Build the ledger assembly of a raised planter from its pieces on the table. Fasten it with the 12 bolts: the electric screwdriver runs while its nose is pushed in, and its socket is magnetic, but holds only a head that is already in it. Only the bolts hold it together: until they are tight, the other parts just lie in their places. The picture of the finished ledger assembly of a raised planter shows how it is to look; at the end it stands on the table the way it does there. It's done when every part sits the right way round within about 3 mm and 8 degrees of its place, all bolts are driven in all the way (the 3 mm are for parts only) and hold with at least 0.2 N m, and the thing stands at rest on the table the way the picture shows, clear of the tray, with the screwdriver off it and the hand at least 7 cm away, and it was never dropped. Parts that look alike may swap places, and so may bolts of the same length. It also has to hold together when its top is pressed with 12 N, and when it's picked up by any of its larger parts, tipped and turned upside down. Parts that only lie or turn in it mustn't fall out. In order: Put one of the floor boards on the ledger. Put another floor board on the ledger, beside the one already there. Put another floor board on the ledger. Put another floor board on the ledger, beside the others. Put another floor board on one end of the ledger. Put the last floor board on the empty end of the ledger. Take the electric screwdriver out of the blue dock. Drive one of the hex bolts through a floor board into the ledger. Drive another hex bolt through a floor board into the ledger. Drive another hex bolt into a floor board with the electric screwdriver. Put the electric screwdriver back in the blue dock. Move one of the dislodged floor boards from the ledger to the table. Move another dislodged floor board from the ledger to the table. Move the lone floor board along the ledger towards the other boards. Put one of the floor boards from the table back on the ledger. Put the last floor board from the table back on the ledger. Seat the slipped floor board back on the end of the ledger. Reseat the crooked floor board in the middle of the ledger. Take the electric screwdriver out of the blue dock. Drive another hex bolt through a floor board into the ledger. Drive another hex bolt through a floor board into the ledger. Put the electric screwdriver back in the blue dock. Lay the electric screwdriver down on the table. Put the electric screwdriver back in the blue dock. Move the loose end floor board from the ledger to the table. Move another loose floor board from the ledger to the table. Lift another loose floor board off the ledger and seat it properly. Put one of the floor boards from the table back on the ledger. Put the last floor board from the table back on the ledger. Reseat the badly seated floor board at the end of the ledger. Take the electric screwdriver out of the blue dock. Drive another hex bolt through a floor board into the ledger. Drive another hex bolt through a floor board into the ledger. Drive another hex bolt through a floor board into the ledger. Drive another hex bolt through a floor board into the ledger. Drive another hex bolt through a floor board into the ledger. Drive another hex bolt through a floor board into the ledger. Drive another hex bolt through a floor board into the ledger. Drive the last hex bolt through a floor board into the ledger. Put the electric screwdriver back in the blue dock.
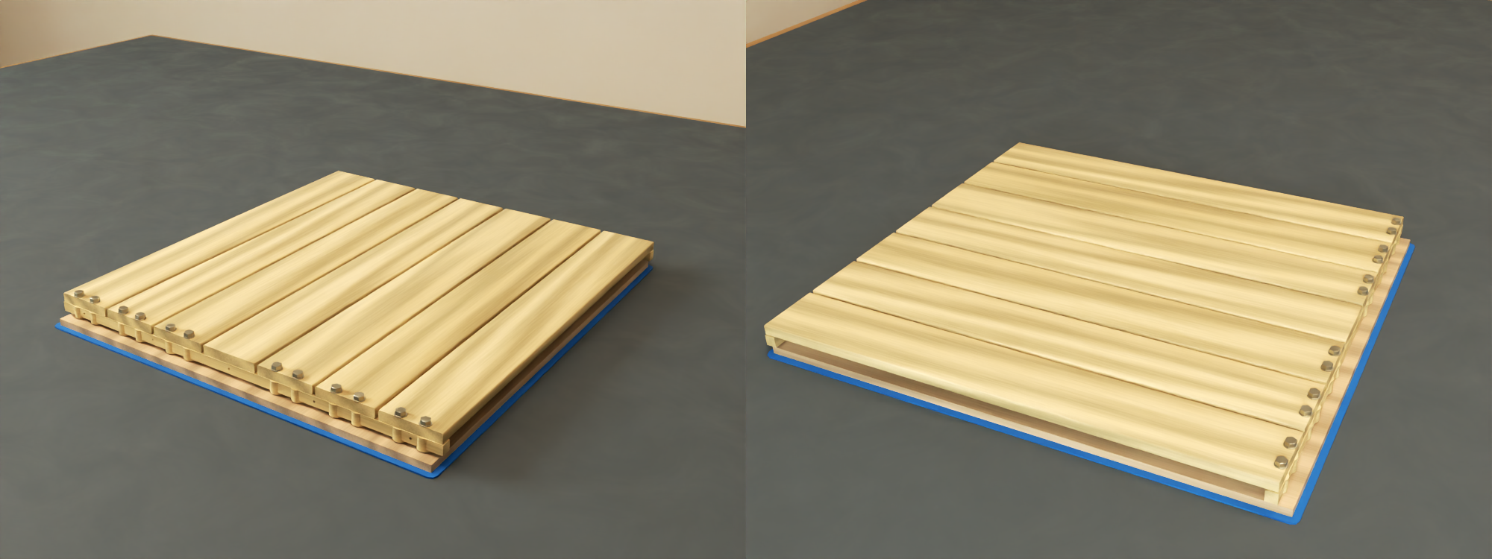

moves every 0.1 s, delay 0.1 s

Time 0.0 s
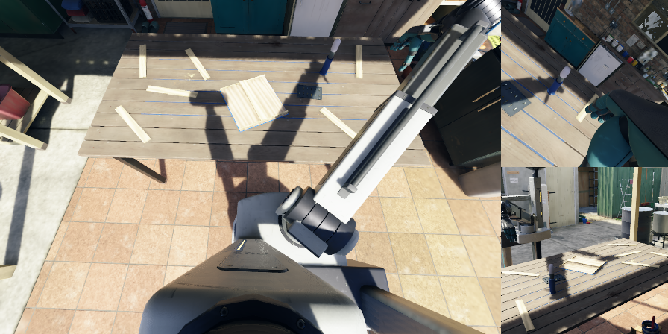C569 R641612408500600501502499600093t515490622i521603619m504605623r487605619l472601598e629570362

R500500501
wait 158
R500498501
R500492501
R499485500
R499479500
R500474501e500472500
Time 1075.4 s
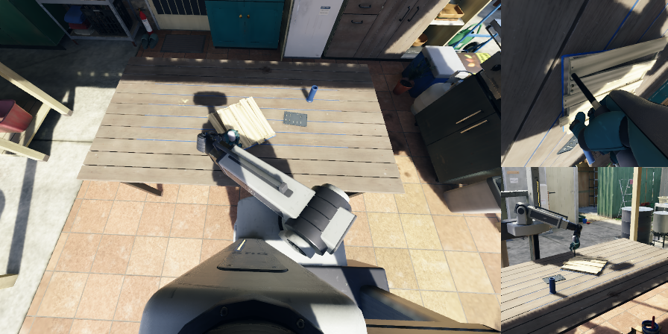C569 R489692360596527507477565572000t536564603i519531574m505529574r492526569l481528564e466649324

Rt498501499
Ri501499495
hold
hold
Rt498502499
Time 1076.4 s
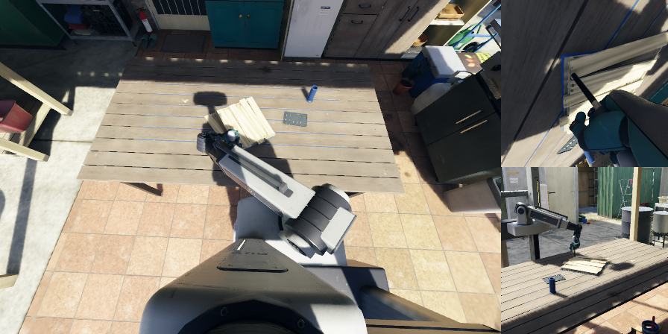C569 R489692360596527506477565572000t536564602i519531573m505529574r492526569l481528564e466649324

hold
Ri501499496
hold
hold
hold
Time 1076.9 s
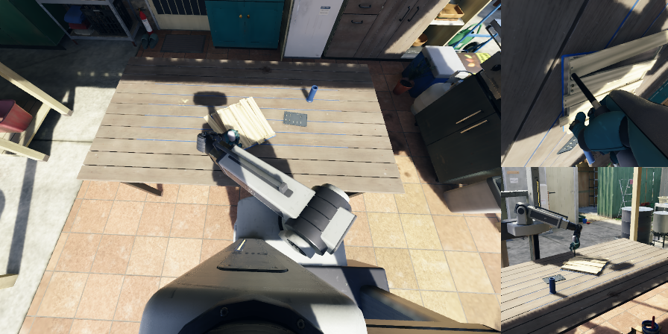C569 R489692360596527506477565572000t536564602i519532573m505529574r492526569l481528564e466649324

hold
hold
hold
hold
hold
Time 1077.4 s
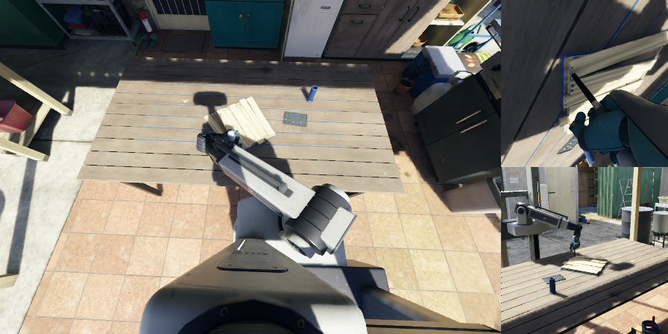C569 R493695357596527506477565572000t536564602i519532573m505529574r492526569l481528564e470652321

hold
hold
hold
hold
hold
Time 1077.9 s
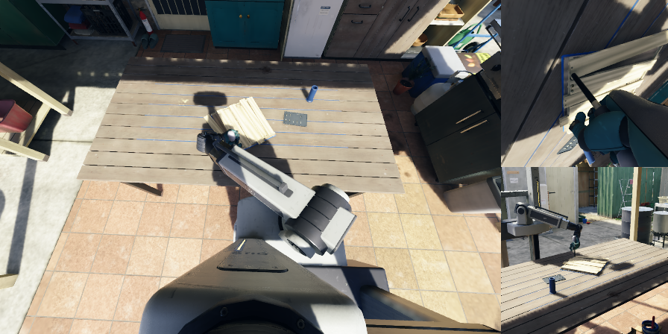C569 R493695357596527506477565572000t536564602i519532574m505529574r492526569l481528564e470652321

hold
hold
hold
hold
R501500501i500500501
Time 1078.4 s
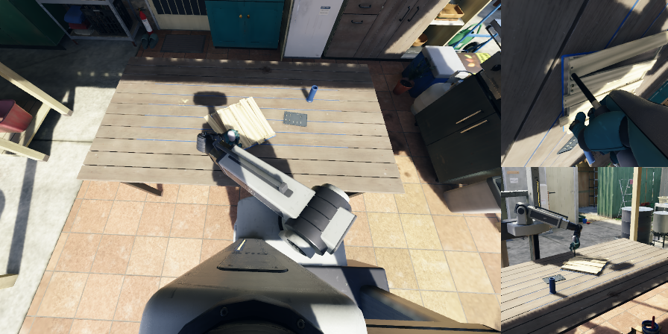C569 R493695357596527506477565572000t536564602i519532574m505529574r492526569l481528564e470652321

Rt499497503i500501509m500501503
Rt496482514i501512531m500504518r500500509l500501503
Rt491456521i504543546m499527541r498516537l499506519
Rt487442517i501565539m499555545r495552552l493532539
Rt485454509i499562518m499562531r498576539l491563533
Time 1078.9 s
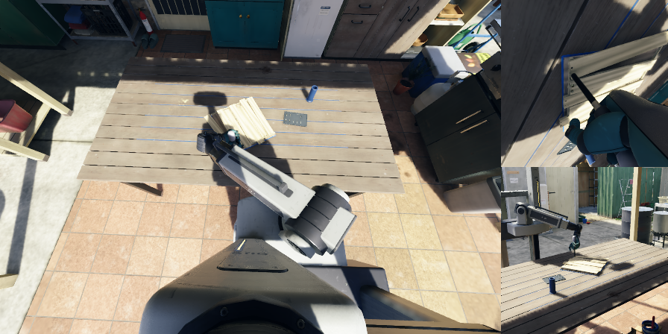C569 R493695357596527506477565572000t532537620i519553613m505542604r488531593l481531576e470652321

Rt487466500i501532500m499550511r499557517l493561516
Rt490478497i500514497r498533499l497544497
Rt493485496m500513498r499513497l500516495
Rt496491497m500506499l501506497
Rl500504498
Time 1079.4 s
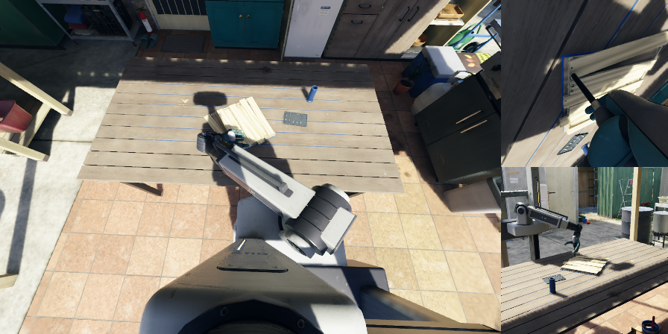C569 R493695357596528506476565572093t515489622i521603619m504603623r488603620l472598600e470652321

R499500501t499500500
R494499501t500502501
R490497500t501503501
R488497499
R486496499
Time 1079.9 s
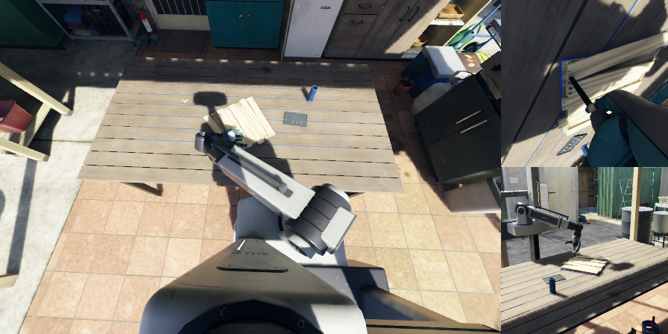C569 R485691360596528506476565572093t514489622i521603619m504605623r487605620l471602598e463648324

R482495499
R476493500
R473492500
R472492499
R473492499
